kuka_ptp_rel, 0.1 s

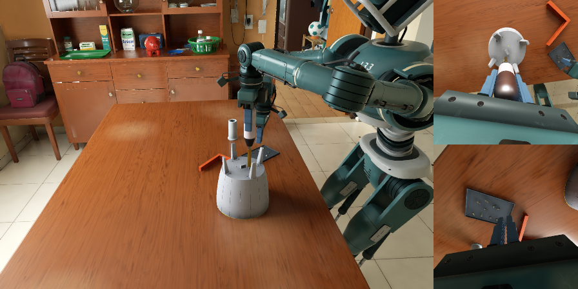R joints 80 40 -95 115 -105 83 -83, 401 -137 107, 5 -2 -100, 37 93 0, 6. L joints 110 32 -97 92 -73 93 37, 474 127 302, -1 0 -100, -38 -92 0, 36. Torso joints 385. Base. Camera 595 1004 716, -2 -88 -48, -100 3 -3

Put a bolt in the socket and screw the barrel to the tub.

R: PTP_REL {A1 -0.26, A2 2.08, A3 -0.96, A4 1.60, A5 -1.63, A6 -1.66, A7 -6.17}
R: GRIP(8.2)
L: PTP_REL {A1 -0.15, A2 0.03, A3 -0.07, A4 0.03, A5 -0.13, A6 -0.14, A7 -0.03}
L: GRIP(0.4)
